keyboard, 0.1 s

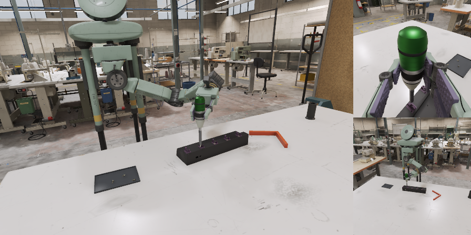R 71 237 681, -36 32 -88, -93 -1 37, 37. Base. Camera 429, -2 34 94, 100 6 0

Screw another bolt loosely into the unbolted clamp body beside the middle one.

> f1 x16
